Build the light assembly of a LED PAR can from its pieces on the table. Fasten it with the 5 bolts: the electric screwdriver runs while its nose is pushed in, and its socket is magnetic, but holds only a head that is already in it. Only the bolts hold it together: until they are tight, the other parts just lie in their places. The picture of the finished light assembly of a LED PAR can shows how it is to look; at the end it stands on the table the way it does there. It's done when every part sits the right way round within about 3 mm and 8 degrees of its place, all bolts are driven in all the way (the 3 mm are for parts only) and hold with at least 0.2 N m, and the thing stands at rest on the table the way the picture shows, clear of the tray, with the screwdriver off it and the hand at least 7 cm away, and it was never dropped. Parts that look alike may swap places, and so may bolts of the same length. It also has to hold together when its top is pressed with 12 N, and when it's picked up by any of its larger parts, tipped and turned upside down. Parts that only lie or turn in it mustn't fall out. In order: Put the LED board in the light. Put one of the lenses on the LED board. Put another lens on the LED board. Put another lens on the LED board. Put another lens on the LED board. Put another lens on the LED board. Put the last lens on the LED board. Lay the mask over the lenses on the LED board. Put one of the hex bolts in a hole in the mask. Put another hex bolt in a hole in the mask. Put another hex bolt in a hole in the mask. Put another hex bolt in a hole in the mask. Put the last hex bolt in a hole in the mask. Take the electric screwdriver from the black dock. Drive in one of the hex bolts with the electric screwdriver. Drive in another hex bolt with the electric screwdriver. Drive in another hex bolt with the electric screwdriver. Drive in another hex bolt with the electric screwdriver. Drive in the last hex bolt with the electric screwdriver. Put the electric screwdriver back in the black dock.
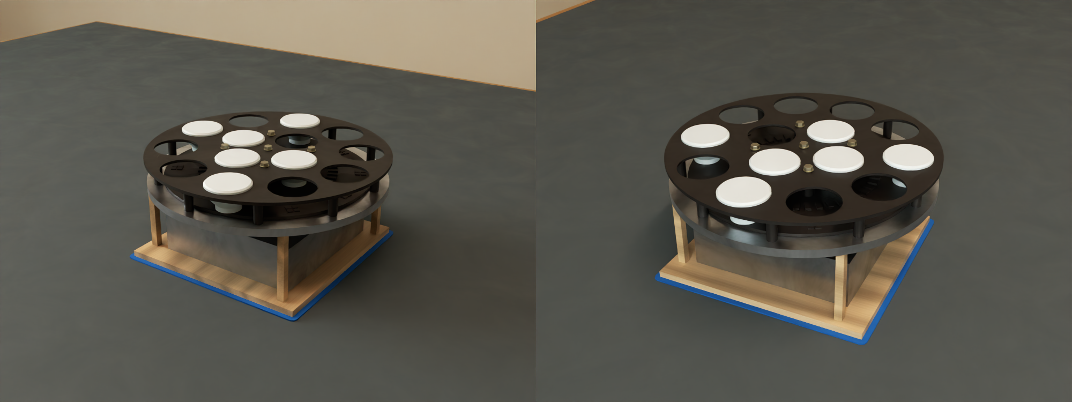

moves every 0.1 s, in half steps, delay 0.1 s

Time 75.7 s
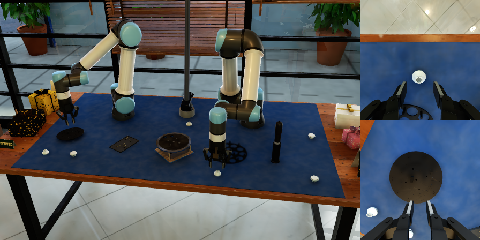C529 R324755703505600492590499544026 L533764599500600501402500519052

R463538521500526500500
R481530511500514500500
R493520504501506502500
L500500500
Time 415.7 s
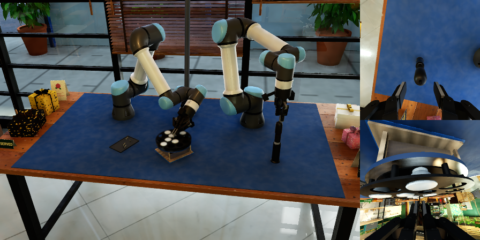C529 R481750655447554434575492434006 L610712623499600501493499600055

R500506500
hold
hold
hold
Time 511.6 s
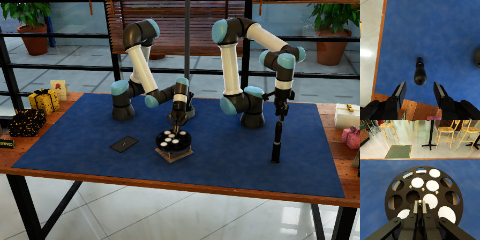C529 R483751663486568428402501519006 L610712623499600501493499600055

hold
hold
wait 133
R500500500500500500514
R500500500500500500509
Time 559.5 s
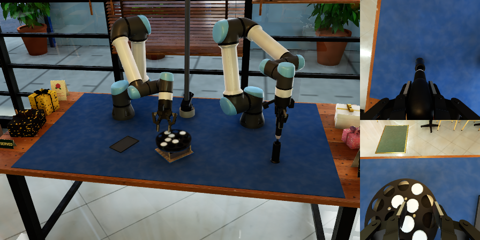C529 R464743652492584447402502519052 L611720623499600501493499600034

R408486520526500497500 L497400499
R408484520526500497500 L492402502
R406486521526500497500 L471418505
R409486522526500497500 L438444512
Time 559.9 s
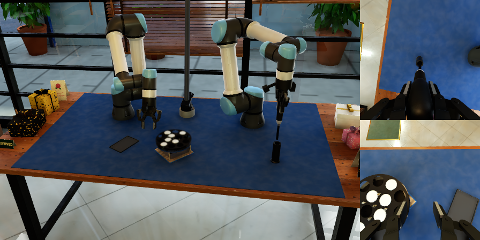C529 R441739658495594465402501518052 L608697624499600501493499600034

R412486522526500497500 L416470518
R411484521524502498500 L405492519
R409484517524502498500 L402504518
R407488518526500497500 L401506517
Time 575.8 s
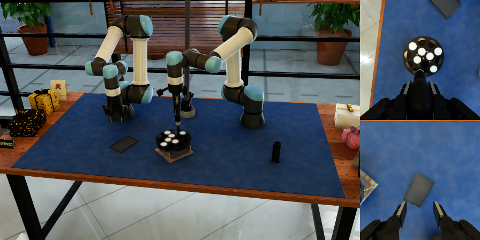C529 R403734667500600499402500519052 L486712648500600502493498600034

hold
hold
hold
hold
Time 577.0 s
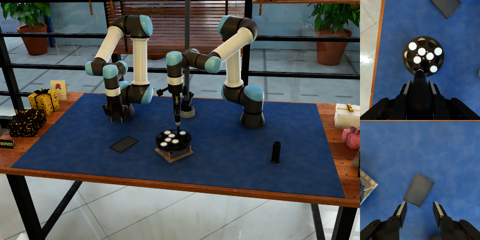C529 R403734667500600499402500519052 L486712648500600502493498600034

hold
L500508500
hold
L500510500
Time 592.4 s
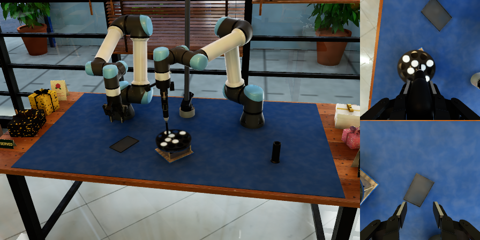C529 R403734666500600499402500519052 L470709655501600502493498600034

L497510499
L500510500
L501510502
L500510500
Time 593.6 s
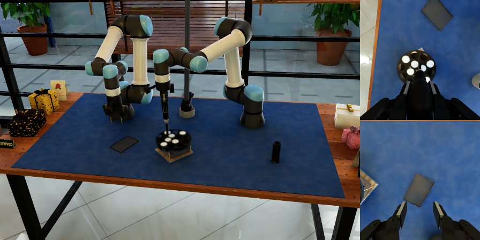C529 R403734667500600499402500519052 L470712655501600502493498600034

hold
hold
L500508500
hold
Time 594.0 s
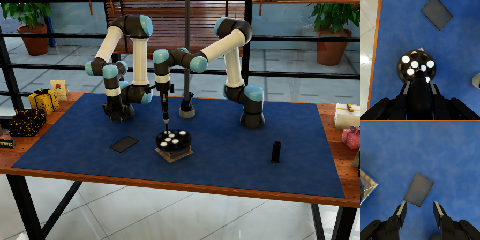C529 R403734667500600499402500519052 L470712655501600502493498600034

hold
hold
hold
hold
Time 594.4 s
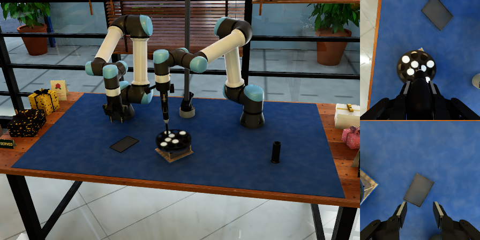C529 R403734667500600499402500519052 L470712655501600502493498600034

hold
hold
L500508500
hold
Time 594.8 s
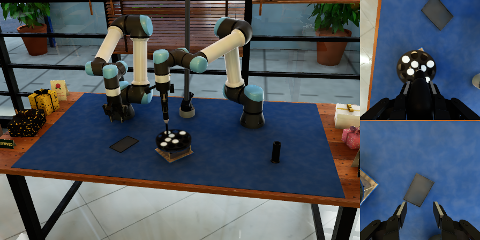C529 R403734667500600499402500519052 L470712655501600502493498600034

hold
L500508500
hold
hold
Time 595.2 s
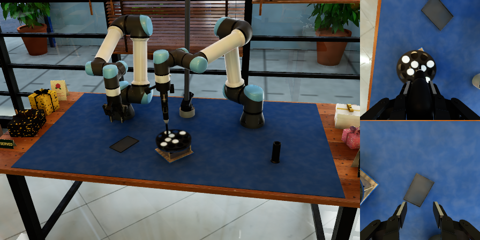C529 R403734667500600499402500519052 L470713655501600502493498600034

L500508500
hold
hold
L500510500
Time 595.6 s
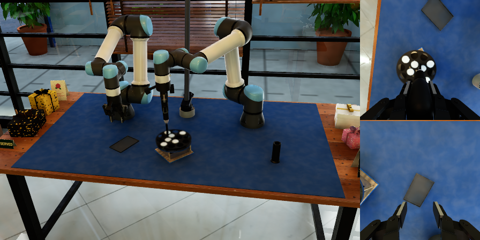C529 R403734667500600499402500519052 L470713655501600502493498600034

hold
L500508500
hold
hold
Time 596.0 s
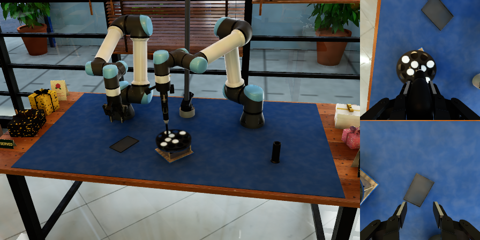C529 R403734667500600499402500519052 L470713655501600502493498600034

L500510500
hold
hold
hold
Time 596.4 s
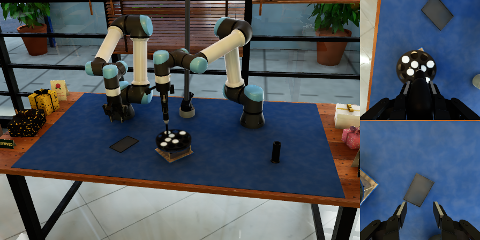C529 R403734667500600499402500519052 L470713655501600502493498600034

hold
hold
L500510500
hold
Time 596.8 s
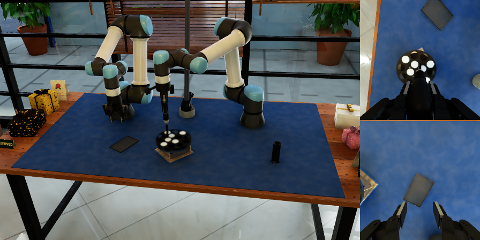C529 R403734667500600499402500519052 L470713655501600502493498600034

hold
hold
hold
hold
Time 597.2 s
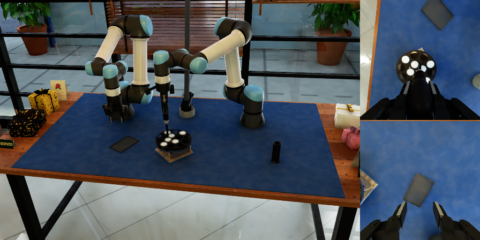C529 R403734667500600499402500519052 L470713655501600502493498600034

L500510500
hold
hold
hold
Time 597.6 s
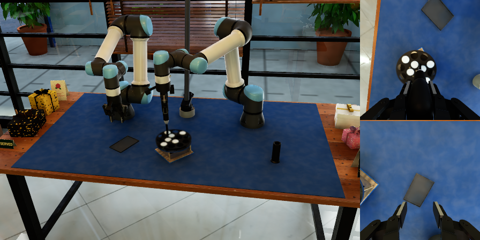C529 R403734667500600499402500519052 L470714655501600502493498600034

hold
hold
hold
hold
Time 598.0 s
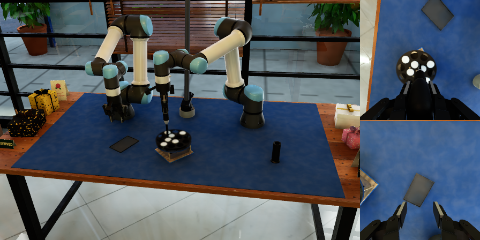C529 R403734667500600499402500519052 L470714655501600502493498600034

hold
L500510500
hold
hold
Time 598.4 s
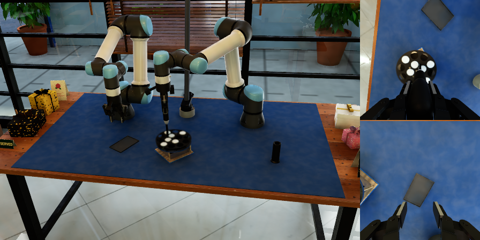C529 R403734667500600499402500519052 L470714655501600502493498600034

hold
hold
hold
hold
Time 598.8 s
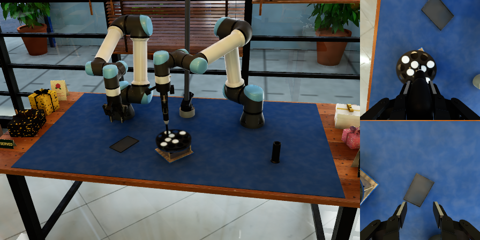C529 R403734667500600499402500519052 L470714655501600502493498600034

hold
hold
hold
hold
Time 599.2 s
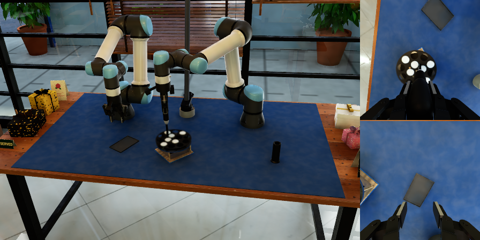C529 R403734667500600499402500519052 L470714655501600502493498600034

hold
hold
hold
hold
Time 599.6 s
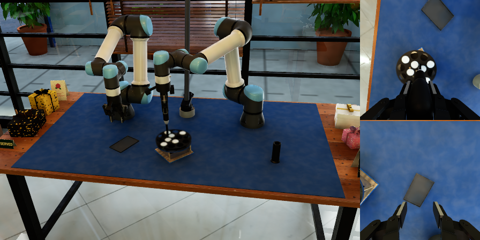C529 R403734667500600499402500519052 L470714655501600502493498600034

L500504500
L500492500
L509480504
L525472511
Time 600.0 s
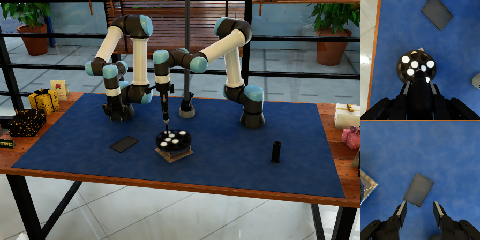C529 R403734666500600500402500519052 L470712655500600501493499600034

L541470516
L546486516
L540498514
L526504510
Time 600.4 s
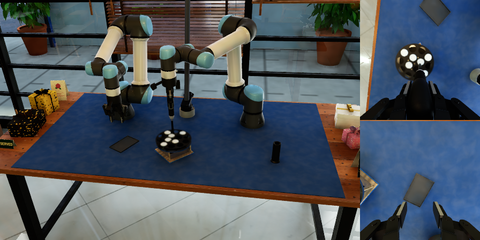C529 R403734667500600499402500519052 L479709658500600502493498600034

L515506506
hold
hold
hold
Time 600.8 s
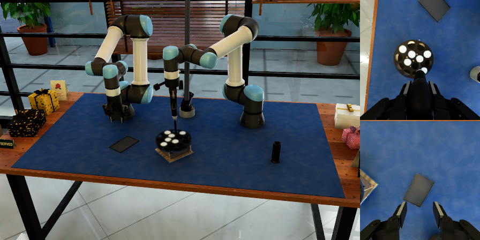C529 R403734666500600499402500519052 L481710659500600502493498600034

hold
hold
hold
hold
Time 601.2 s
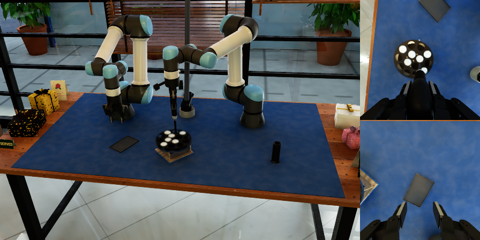C529 R403734666500600499402500519052 L481710659501600502493498600034

hold
hold
hold
hold
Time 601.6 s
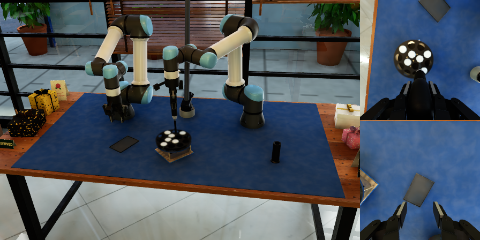C529 R403734666500600499402500519052 L481710659501600502493498600034

hold
hold
hold
hold
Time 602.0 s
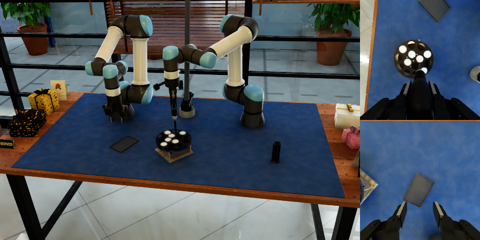C529 R403734666500600499402500519052 L481710659501600502493498600034

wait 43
L502496499
L503496498
L502496499
hold
hold
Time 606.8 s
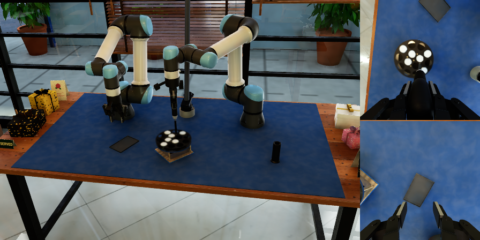C529 R403734667500600499402500519052 L482709659500600502493498600034

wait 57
L500500500
L500506500
L498510501
L497510499
L499510498
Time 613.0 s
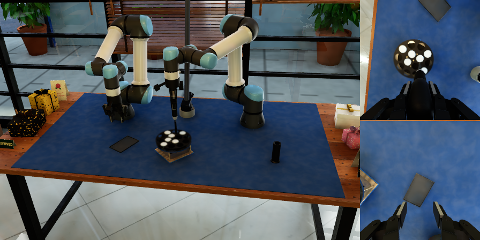C529 R403734667500600499402500519052 L482711659501600502493498600034

hold
L500506500
hold
L500508500
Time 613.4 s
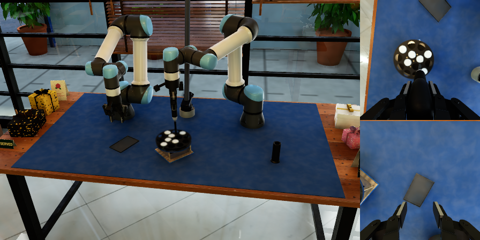C529 R403734667500600499402500519052 L481711659500600502493498600034

hold
hold
L501508502
hold
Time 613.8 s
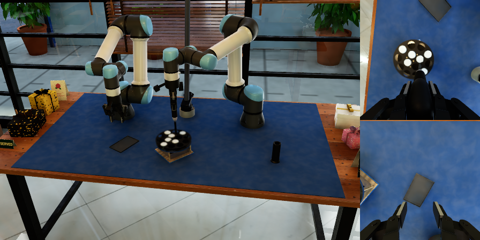C529 R403734667500600499402500519052 L481712659500600502493498600034

hold
L500508500
hold
hold
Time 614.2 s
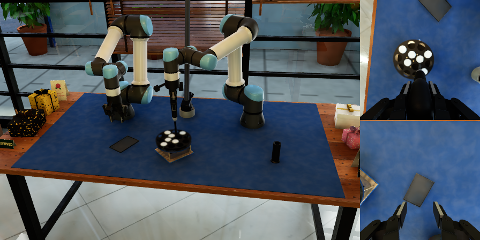C529 R403734667500600499402500519052 L481712659500600502493499600034

L502508499
hold
L500508500
hold
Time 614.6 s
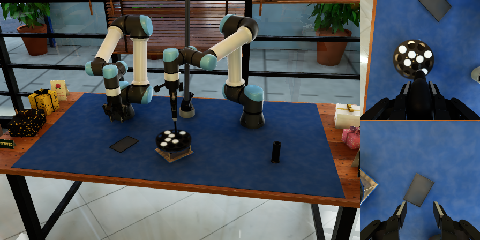C529 R403734667500600499402500519052 L481712659500600502493498600034

hold
hold
hold
hold
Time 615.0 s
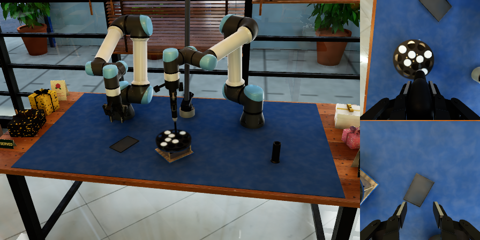C529 R403734667500600499402500519052 L481712659501600502493498600034

L501508502
hold
L500508500
hold
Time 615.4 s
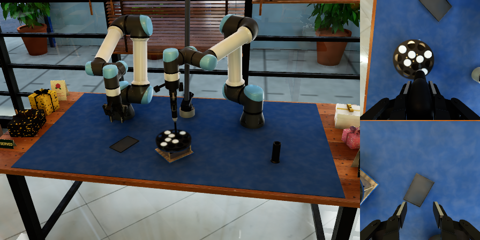C529 R403734667500600499402500519052 L481712659501600501493499600034

L502510499
hold
hold
hold
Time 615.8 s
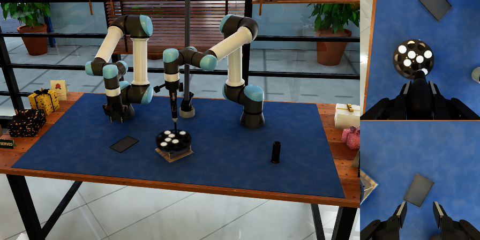C529 R403734667500600499402500519052 L481713659500600502493498600034

hold
hold
L500510500
hold
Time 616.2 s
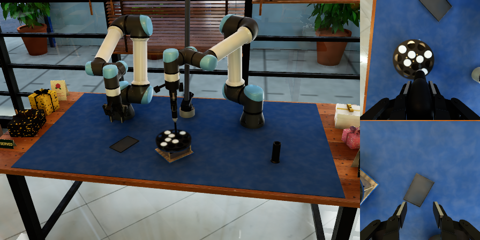C529 R403734667500600499402500519052 L481713659500600502493498600034

hold
hold
hold
hold
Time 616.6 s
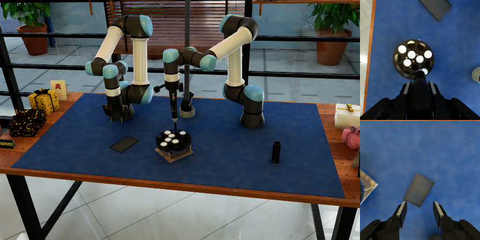C529 R403734667500600499402500519052 L481713659501600502493498600034

L501510502
hold
L500508500
hold
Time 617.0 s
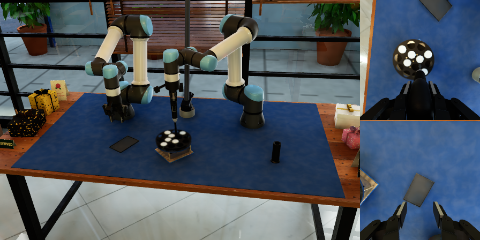C529 R403734667500600499402500519052 L481713659500600502493499600034

L500510500
hold
hold
hold
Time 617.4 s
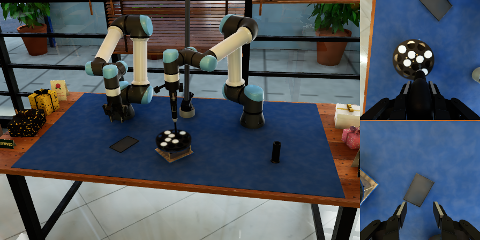C529 R403734667500600499402500519052 L481713659501600502493498600034

hold
hold
hold
hold
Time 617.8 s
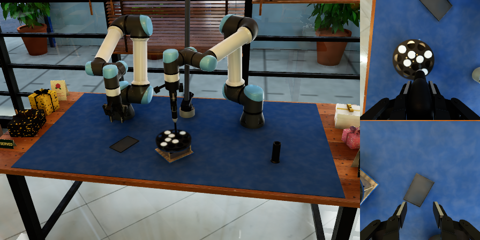C529 R403734667500600499402500519052 L481713659501600502493498600034

L500510500
hold
L500508500
hold
